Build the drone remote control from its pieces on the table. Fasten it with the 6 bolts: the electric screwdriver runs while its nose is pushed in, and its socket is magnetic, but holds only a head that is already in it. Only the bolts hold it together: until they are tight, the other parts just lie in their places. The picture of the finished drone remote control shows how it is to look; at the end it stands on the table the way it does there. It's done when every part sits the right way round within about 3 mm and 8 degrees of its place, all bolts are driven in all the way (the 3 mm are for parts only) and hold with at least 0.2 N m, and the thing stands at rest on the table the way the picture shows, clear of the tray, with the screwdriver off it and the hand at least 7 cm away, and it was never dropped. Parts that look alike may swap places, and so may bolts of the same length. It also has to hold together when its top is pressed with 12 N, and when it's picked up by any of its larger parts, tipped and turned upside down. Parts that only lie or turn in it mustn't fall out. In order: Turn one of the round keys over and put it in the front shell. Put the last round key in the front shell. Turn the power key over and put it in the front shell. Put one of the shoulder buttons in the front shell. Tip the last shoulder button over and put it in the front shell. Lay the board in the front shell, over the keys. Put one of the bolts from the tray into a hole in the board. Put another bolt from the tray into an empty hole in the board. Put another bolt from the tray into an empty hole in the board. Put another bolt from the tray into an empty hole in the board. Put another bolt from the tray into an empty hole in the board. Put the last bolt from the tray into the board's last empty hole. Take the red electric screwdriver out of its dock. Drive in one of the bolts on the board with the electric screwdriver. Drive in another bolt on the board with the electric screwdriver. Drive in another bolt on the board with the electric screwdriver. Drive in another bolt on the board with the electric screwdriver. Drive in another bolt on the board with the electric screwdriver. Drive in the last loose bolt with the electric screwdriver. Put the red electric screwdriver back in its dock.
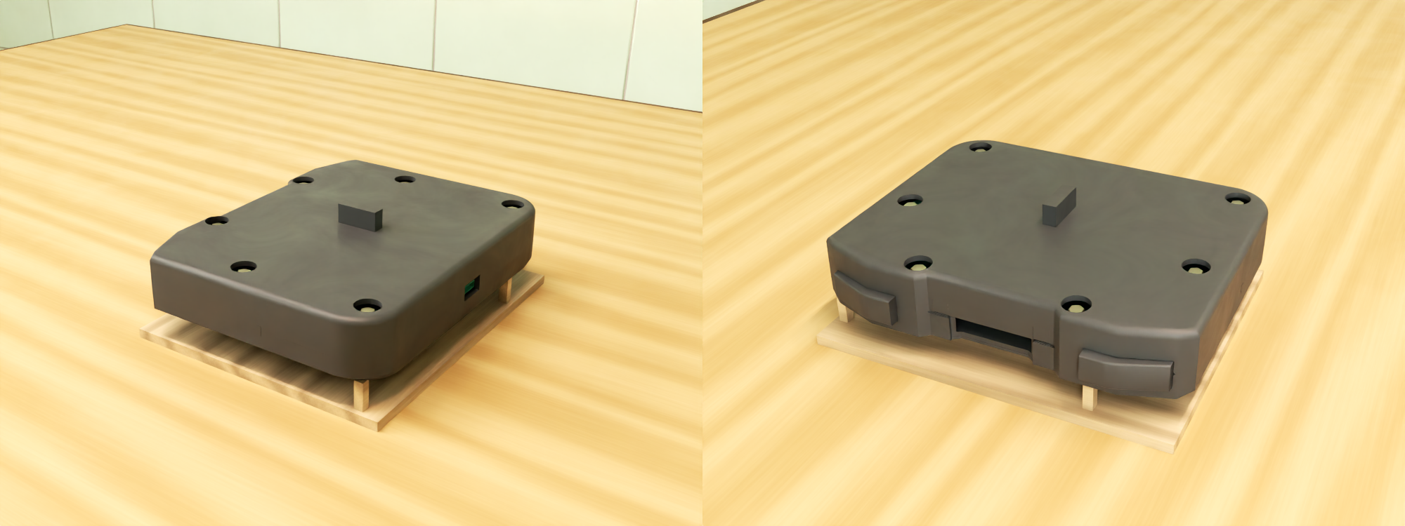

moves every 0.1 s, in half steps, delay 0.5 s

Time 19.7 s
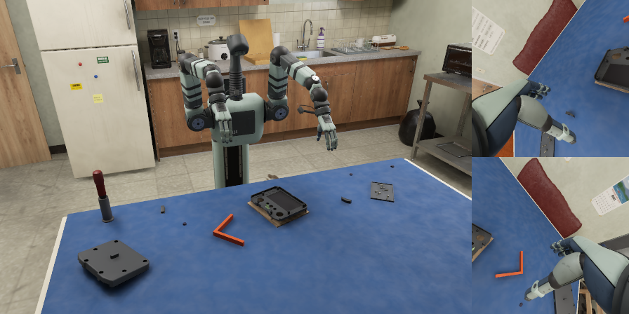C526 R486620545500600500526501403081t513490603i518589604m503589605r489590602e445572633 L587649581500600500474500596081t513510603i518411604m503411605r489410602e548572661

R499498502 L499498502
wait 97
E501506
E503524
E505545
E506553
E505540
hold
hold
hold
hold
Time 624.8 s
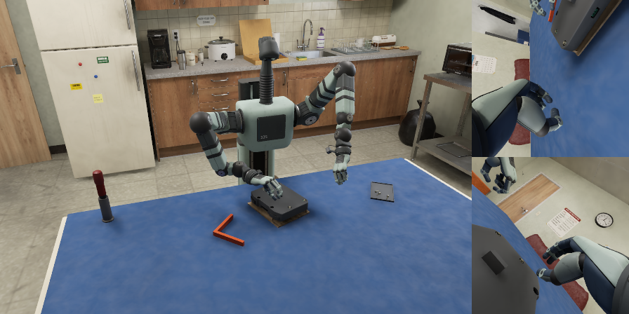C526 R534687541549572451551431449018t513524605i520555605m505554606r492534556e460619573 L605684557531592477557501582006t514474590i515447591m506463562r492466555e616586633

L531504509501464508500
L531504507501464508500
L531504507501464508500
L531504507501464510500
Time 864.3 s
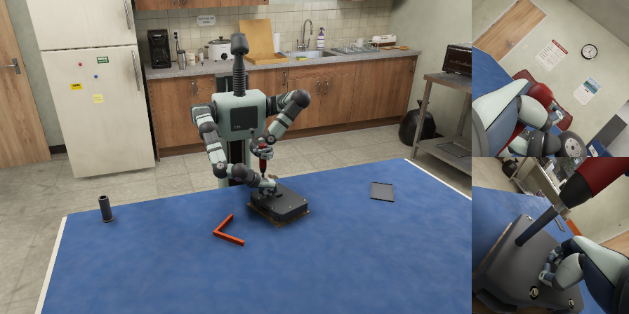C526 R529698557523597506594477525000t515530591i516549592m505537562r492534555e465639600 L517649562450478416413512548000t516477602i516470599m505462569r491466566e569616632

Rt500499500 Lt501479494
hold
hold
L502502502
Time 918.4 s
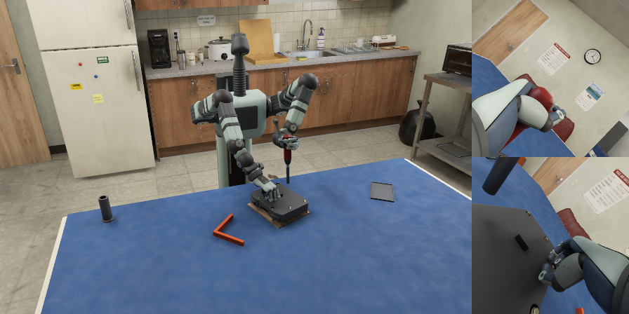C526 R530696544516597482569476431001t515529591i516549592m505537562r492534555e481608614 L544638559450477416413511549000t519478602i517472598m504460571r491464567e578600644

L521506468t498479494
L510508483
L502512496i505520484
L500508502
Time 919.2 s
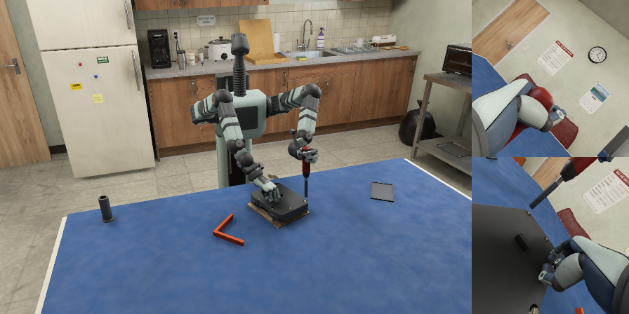C526 R530696544516597482569476431001t515529591i516549592m505537562r492534555e481608615 L557642538450477416413511549000t519478602i517472598m504460571r491464567e581611638

Lt497479494
Li505520483
hold
hold
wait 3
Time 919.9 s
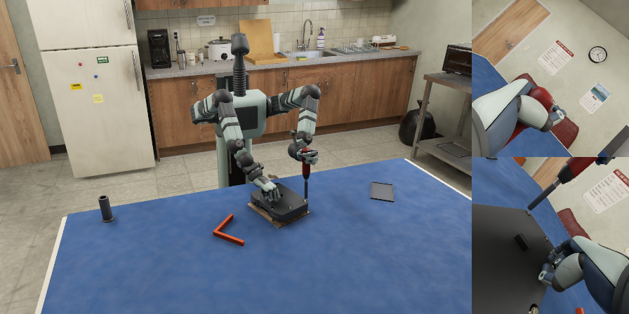C526 R530696544516597482569476431001t515529591i516549592m505537562r492534555e481608615 L558643538450477416413511548000t519478602i517471599m504461571r491464567e581612638

hold
hold
hold
hold
hold
hold
hold
hold
hold
hold
hold
hold
hold
Lt498478494i505520484
hold
Li505520483
Lt498479494
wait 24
L500500502498500502500
L500504502496502502500
L498504502
L498500502498500500500
L498502504
L498502504
L498502504502500500500i505519484
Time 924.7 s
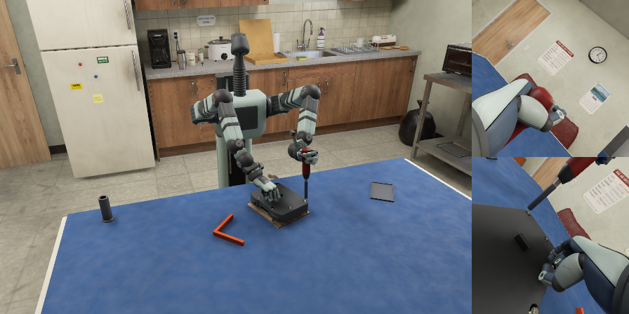C526 R530696544516597482569476431001t515529591i516549592m505537562r492534555e481608615 L558643538451476416413511548000t519478602i517472598m504460571r491464566e581612637

L500504502
L500498502
hold
hold
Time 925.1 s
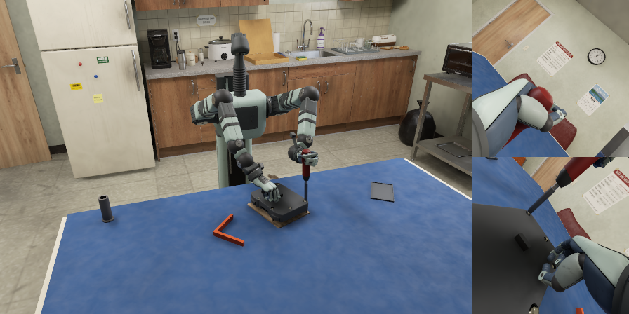C526 R530696544516597482569476431001t515529591i516549592m505537562r492534555e481608615 L558644538450474417413512549000t519478602i517472598m504460571r491464566e579613636

Lt497479494
hold
hold
hold
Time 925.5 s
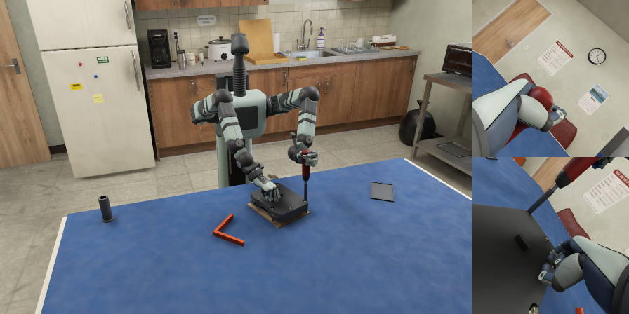C526 R530696545516597482569476431001t515529591i516549592m505537562r492534555e481608615 L557645538450474417413511549000t519478602i517472598m504460571r491464567e579613636

hold
hold
Li505520483
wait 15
L498494504500500502500
L498492504i505520484
L500494502500500502500
L500498502i505520483
L500500504
L498502504i506522481
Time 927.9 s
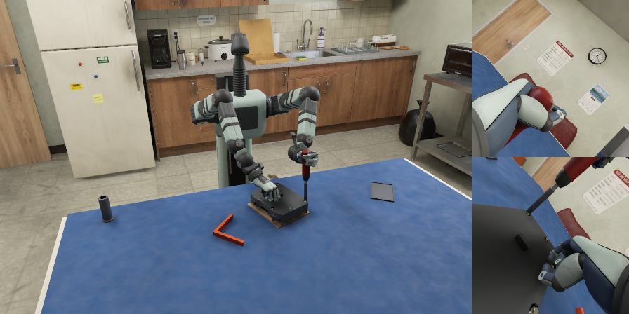C526 R530696544516597482569476431001t515529591i516549592m505537562r492534555e481608615 L558645538450474417413511549000t519478602i517472598m504461571r491464566e579613636

L498502502i505521482
L500504502
L500496502i505520483
hold
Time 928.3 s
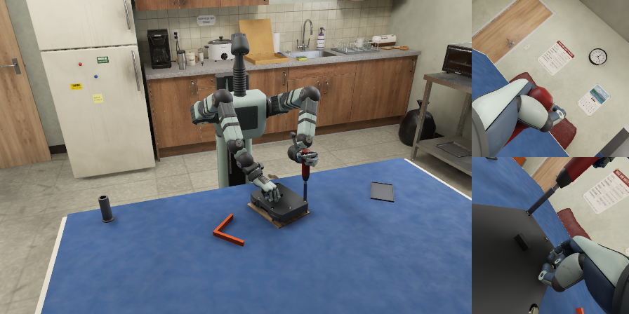C526 R530696544516597482569476431001t515529591i516549592m505537562r492534555e481608615 L558644538451473417413510549000t519477602i516471600m504461571r491464566e580613637

hold
hold
hold
hold
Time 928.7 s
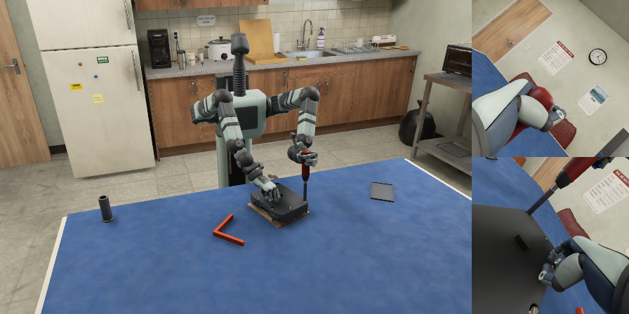C526 R530696545516597482569476431001t515529591i516549592m505537562r492534555e481608615 L557644538451473417413510549000t519478602i517472599m504461571r491464566e580613636

hold
hold
hold
hold
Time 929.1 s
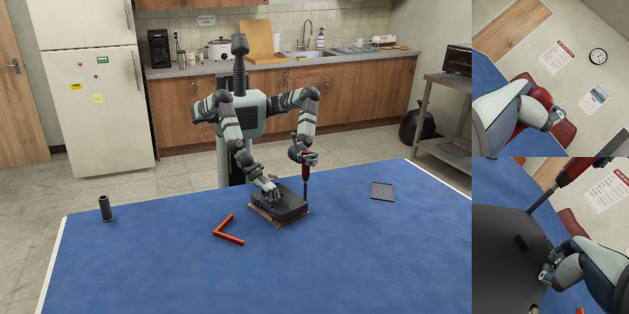C526 R530696544516597482569476431001t515529591i516549592m505537562r492534555e481608615 L558644538451474417413509549000t519478602i517472599m504461571r491464566e580613637

Li505520483
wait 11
Li505520483
hold
hold
hold
hold
R498500502
hold
R500500502 Lt497479494
hold
hold
hold
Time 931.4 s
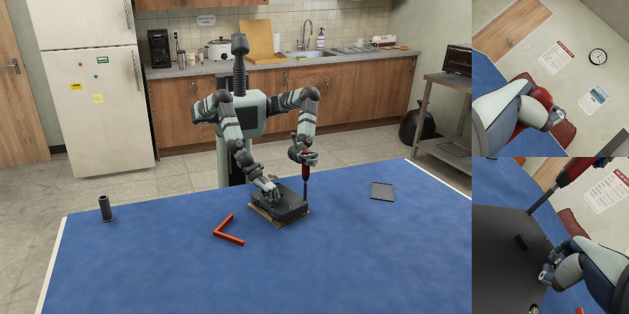C526 R530696544516597482569476431001t515529591i516549592m505537562r492534555e481608615 L558644538451473417413510549000t519478602i517472599m504461571r491464566e580613636

R498500504
hold
R498500502 L498500502
R498502502 L498504502i505520483
L500508504
L500512504
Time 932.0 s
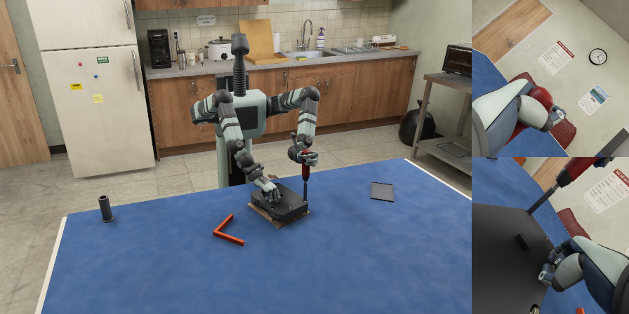C526 R530697544516597482569476431001t515529591i516549592m505537562r492534555e481608614 L558644538451473417413510549000t519478602i517472599m504461571r491464566e580613636

hold
R500502500
R500504500 L500510502
hold
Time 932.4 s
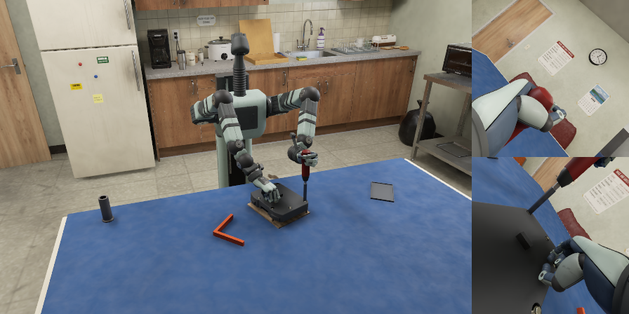C526 R530697545516597482569476431001t515529591i516549592m505537562r492534555e481608614 L558645538451473417413510549000t519478602i517472599m504461571r491464566e580614636

Rt500501500
hold
R500502502
hold
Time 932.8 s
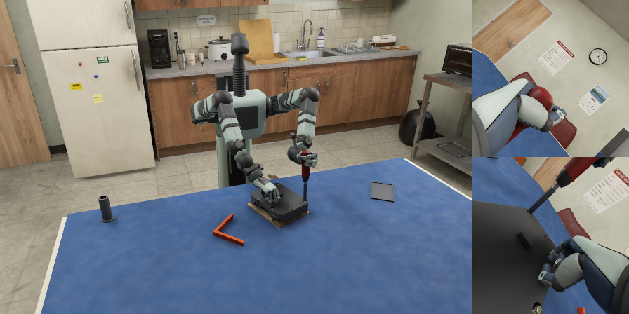C526 R530697544516597482569476431001t515530591i516549592m505537562r492534555e481609614 L558646538451474417413510549000t519478602i517472599m505461571r491464566e580614636

hold
Le504514496
L500508502
hold
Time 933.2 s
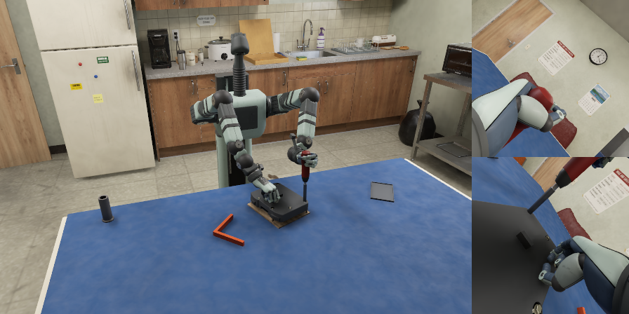C526 R529697545516597482569476431000t515530591i516549592m505537562r492534555e481609614 L558646538451473417413510548000t519478602i517472599m505461571r491464566e579614636

Rt500500499 Li505520483
hold
L500508502
Rt500499500 L500510502
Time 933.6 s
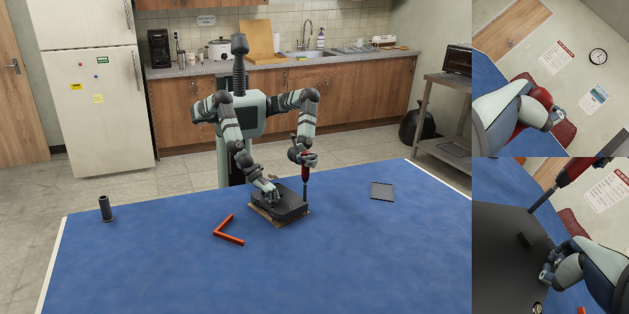C526 R529697545516597482569476431000t515530591i516549592m505537562r492534555e481609614 L557646538451473417413510549000t519478602i517472599m505461571r491464566e580615636

R500502502
hold
Rt500499501
L500508502
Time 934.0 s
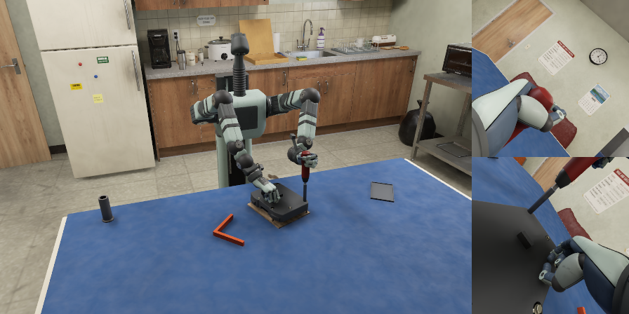C526 R529698545516597482569476431000t515530590i516549592m505537562r492534555e481609614 L557646538451473417413510549000t519478602i517472599m505461571r491464566e580615636

L500510502
Rt500499501
hold
hold
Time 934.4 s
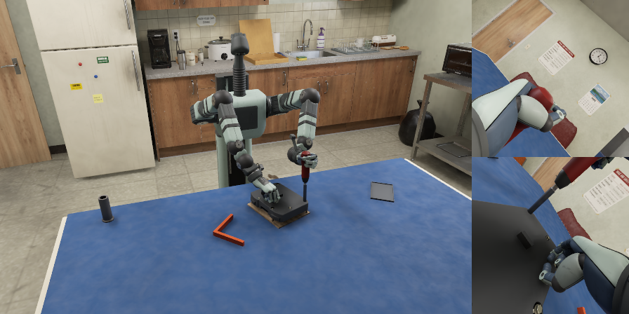C526 R530698545516597482569476431000t514530590i516549592m505537562r492534555e481609614 L557646538451473417413510549000t519478602i517472599m505461571r491464566e580615636

Rt500499501
L500510502
hold
Li505520483
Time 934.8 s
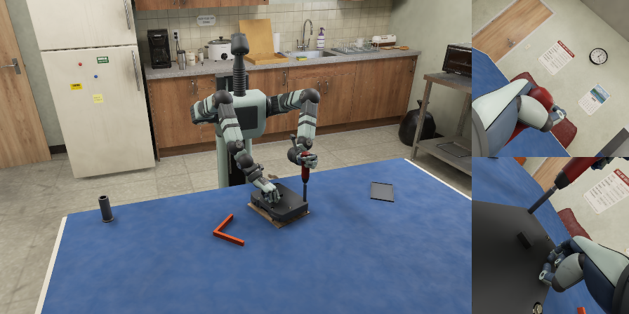C526 R530698545516597482569476431000t514530590i516549592m505537562r492534555e481609614 L557647538451473417413510549000t519478602i517472599m505461571r491464566e580616636

hold
hold
L500510502
hold
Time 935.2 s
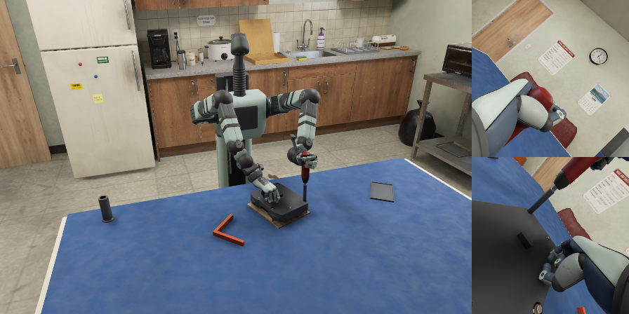C526 R530698545516597482569476431000t514530591i516549592m505537562r492534555e481609614 L557647538451473417413510549000t519478602i517472599m505461571r491464566e580616635

R500504500
hold
hold
R500502502t501499501 L502510500
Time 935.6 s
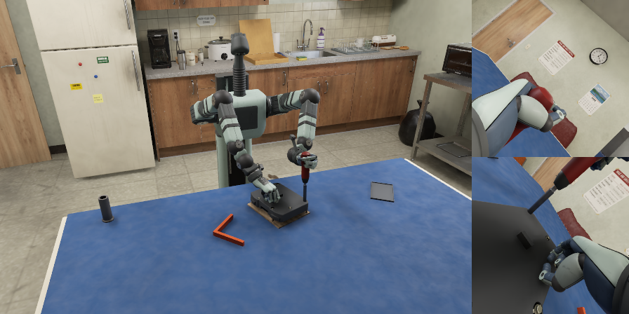C526 R530698545516597482569476431000t514530591i516549592m505537562r492534555e481609614 L557647538451473417413510549000t519478602i517472599m505461571r491464566e580616635

hold
L500508502
L500508504
hold
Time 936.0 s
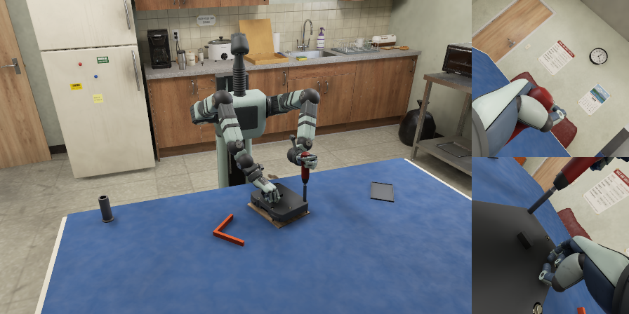C526 R530698545516597482569476431000t514530591i516549592m505537562r492534555e481609614 L557647538451473417413510549000t519478602i517472599m505461571r491464566e580616635

hold
Rt500498500 L500508502
L498510502
L500510502
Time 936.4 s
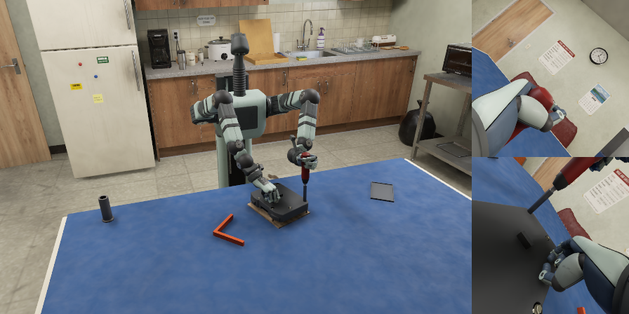C526 R529697545516597482569476431000t515530591i516549592m505537562r492534555e481609614 L557648538451473417413509549000t519478602i517472599m505461571r491464566e580616635

hold
R500504502
hold
hold
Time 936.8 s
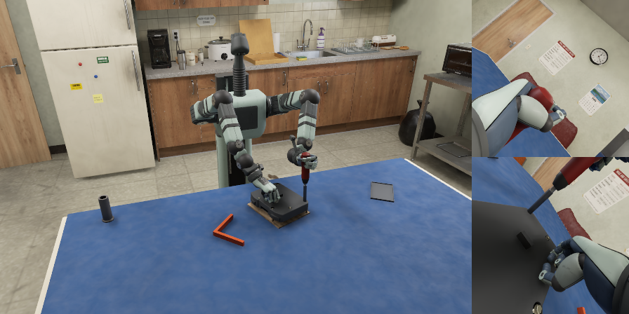C526 R530697545516597482569476431000t515530591i516549592m505537562r492534555e481609614 L557648538451473417413509548000t519478602i517472598m505461570r491464566e580616635

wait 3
Rt501499501 L500506502
L500498502
L500486502
R500502502 L502478502
L500468502t497478494
Rt500500501 L496462502
L488464497502502498500
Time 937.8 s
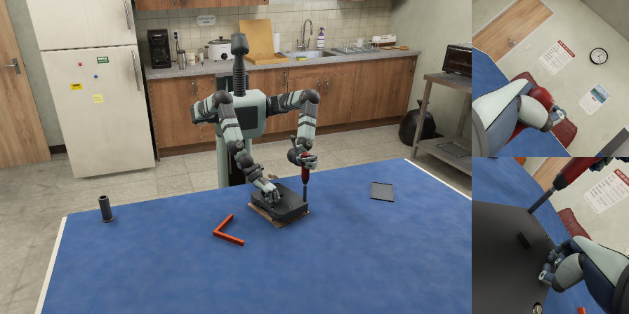C526 R530698545516597482569476431001t515530590i516549592m505537562r492534555e481609614 L557647538451473417413509548000t519478602i517472598m505461570r491464566e580616635

L472478483
L453490469i505519484
L439498462
L441498464
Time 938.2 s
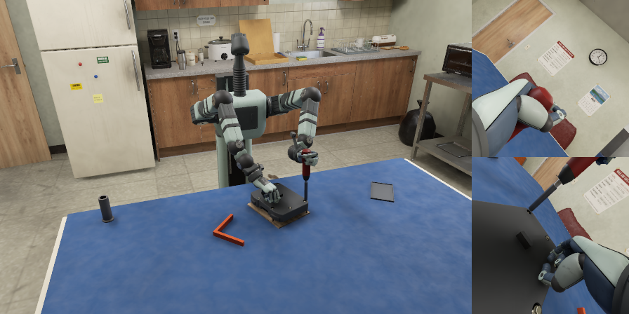C526 R530697544516597483569476431001t515529591i516549592m505537562r492534555e481609614 L558643538451473417413510548000t519478602i517472598m504461570r491464566e581614637

L454502473
L468504483
L483510490
L494512497
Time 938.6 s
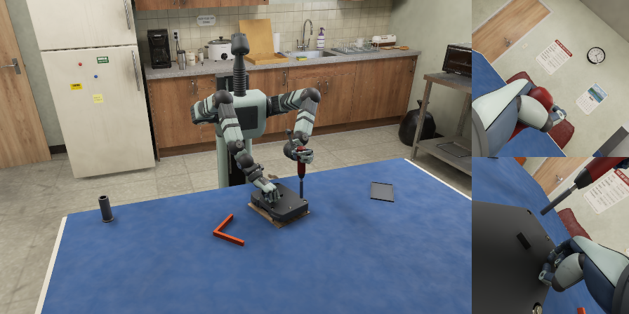C526 R530697545516597482569476431000t515530591i516549592m505537562r492534555e481609614 L550639532450474417413510549000t519478602i517472598m504461570r491464566e581615636

Rt499500500 L498508502
hold
hold
hold
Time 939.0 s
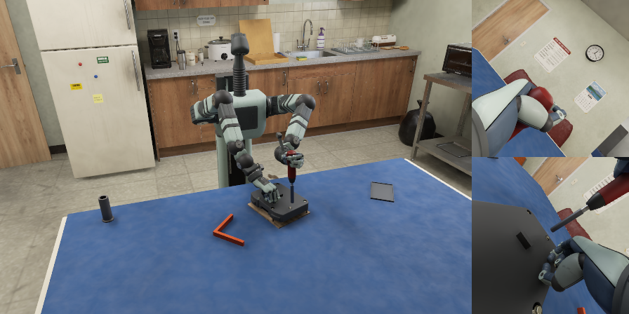C526 R530697544516597482569476431000t515530591i516549592m505537562r492534555e481609614 L541640526450474417413510549000t519478602i517472598m504461570r491464566e574621631

hold
hold
hold
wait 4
Rt500499500
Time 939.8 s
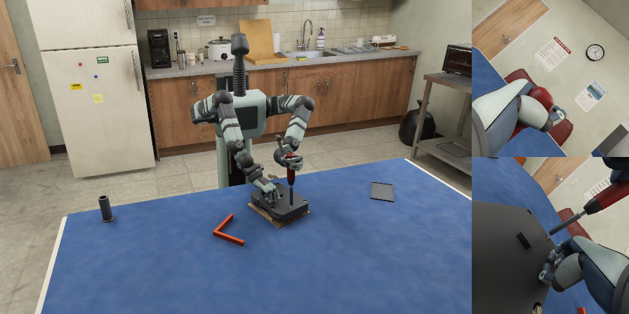C526 R530698544516597483569476431000t515530590i516549592m505537562r492534555e481609614 L541642526450474417413510549000t519478602i517472598m504461570r491464566e573623631

hold
hold
hold
hold
hold
hold
hold
hold
Rt500500501
hold
hold
hold
hold
hold
hold
Li505519485
hold
Li505519484
Rt499499500 Lt498479494i505521482
hold
Li505520483
Lt498478494
R498502502 Li505519484
hold
hold
hold
hold
hold
hold
hold
Rt500499501
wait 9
L500498502
L500500502500500502500
L500504504500498504500
L498506504500498504500
Rt500500501 L498506502
L500502502
L500502502
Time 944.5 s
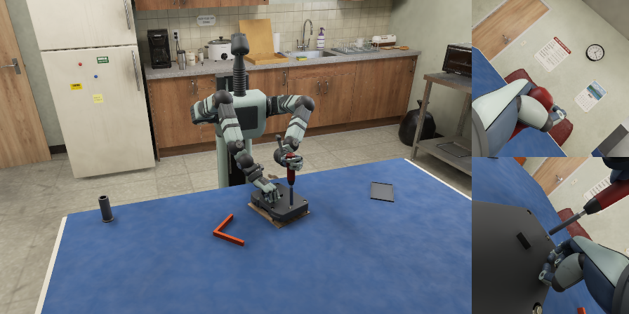C526 R530697544516597483569476431000t515530591i516549592m505537562r492534555e481609614 L541642526450474417413510549000t519478602i517472598m504461570r491464566e573623631

L500502502
L500502502i505519485
L500504502
L500506502
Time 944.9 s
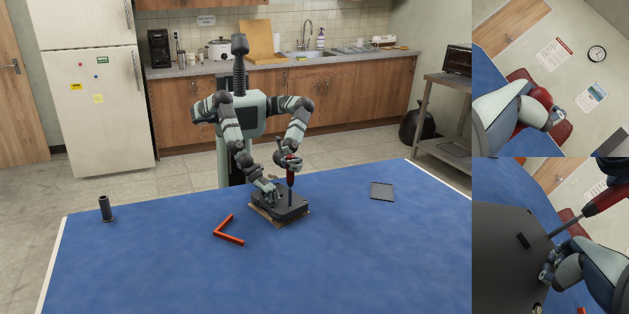C526 R530697544516597483569476431000t515530591i516549592m505537562r492534555e481609614 L541644526452472417413508548000t519478602i517472598m504461570r491464566e573624630

Rt499498500 L500498502i505521483
hold
hold
hold
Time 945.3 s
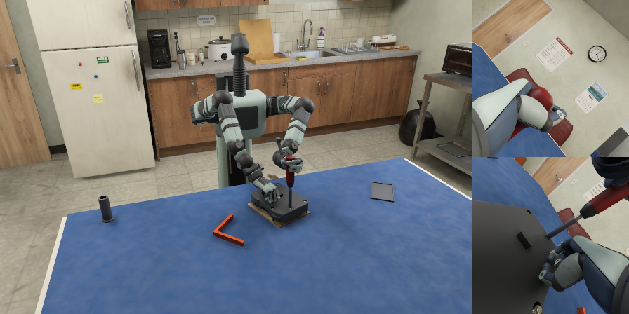C526 R530697545516597482569476431000t515531591i516549592m505537562r492534555e481609614 L541644526452472417413508548000t519478602i517472599m504461570r491464566e573625630

Li505521482
hold
Li505521483
Li505520484
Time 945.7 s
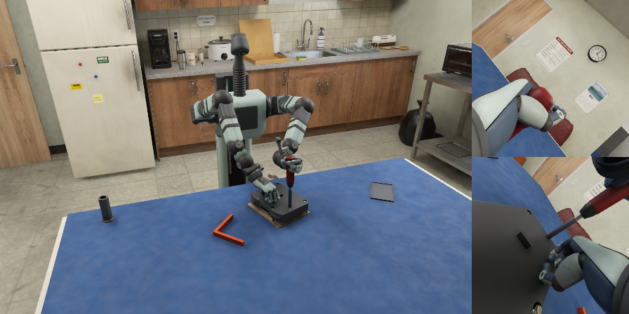C526 R530698545516597483569476431000t515530590i516549592m505537562r492534555e481609614 L541644526452472417413507548000t519477602i516471600m505461570r491464566e573625630

hold
Li505521482
Lt497479494i505522482
hold
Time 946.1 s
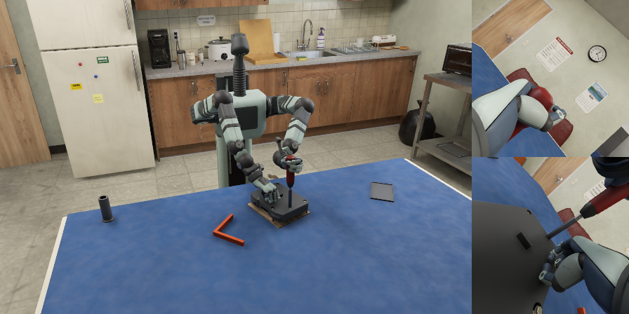C526 R530698545516597483569476431000t514530590i516549592m505537562r492534555e481609614 L541644526452472417413507548000t519478602i517472599m505461570r491464566e573625630

hold
hold
Rt500499501
hold
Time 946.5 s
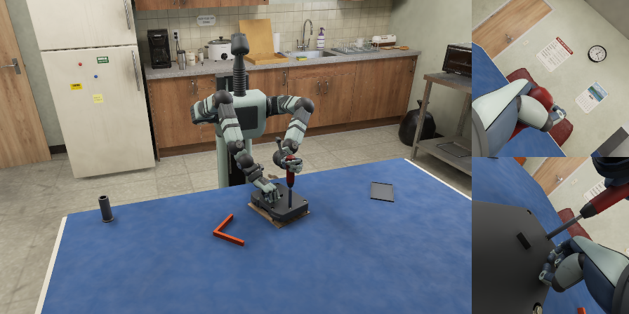C526 R530698545516597483569476431000t514530590i516549592m505537562r492534555e481609614 L541644526452472417413507548000t519478602i517471599m505461570r491464566e573625630

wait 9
L500502502
L500506502
hold
L500508502
L500508502
L500508502
R498504502 L500508502
L500510502
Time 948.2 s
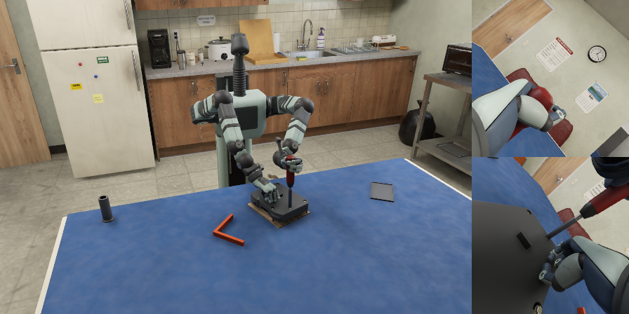C526 R530697545516597482569476431000t515530591i516549592m505537562r492534555e481609614 L541644526452472417413508548000t519478602i517471599m505461570r491464566e573625630

hold
R500502502t500498500
hold
hold
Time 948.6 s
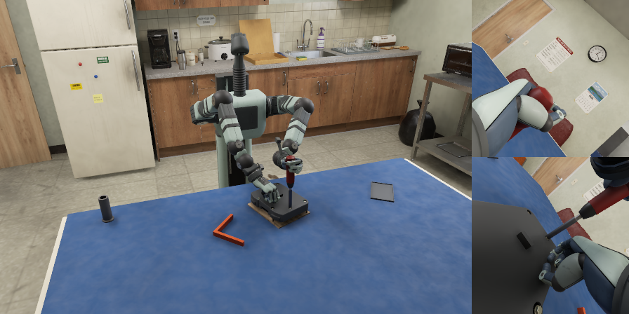C526 R530697545516597482569476431000t515530591i516549592m505537562r492534555e481609614 L541645526452472417413508548000t519478602i517472599m505461570r491464566e573625630

hold
R498504502 L500506502
L500508502
R498502502
hold
R500504502 L500508504
L500510504
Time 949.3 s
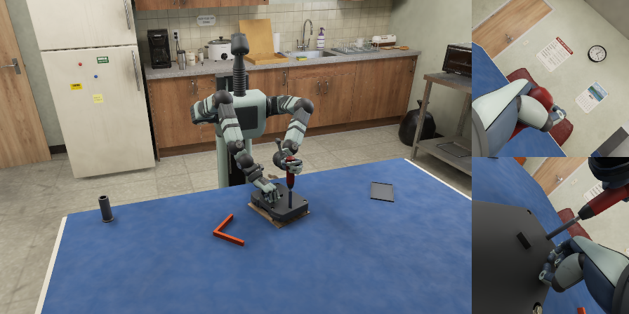C526 R530698545516597482569476431000t515530590i516549592m505537562r492534555e481609614 L541645526452472417413508548000t519478602i517472599m505461570r491464566e573625630

hold
Rt500498502
R498502502
hold
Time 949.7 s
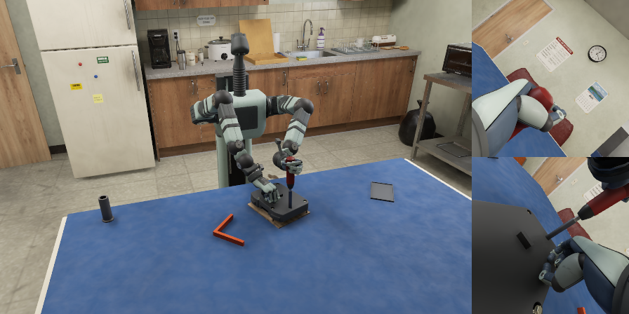C526 R530698545516597482569476431000t515530590i516549592m505537562r492534555e481609614 L541646526452472417413508548000t519478602i517472599m505461571r491464566e572626629

Rt499498501 L500510502
R500504502
Lt498478494
Li505520484
